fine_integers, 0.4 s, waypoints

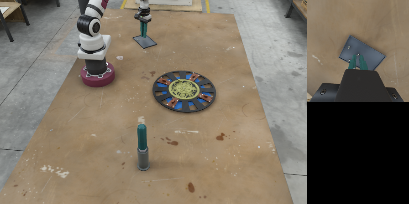R 186 401 796, -5 -1 -100, 87 -48 -4, 10. Camera 385 -996 1563, -7 72 -69, 100 10 0
18587,40100,79595,-26890,-15858,722,1005

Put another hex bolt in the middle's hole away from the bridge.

18481,40080,80168,-20999,-22618,956,1004
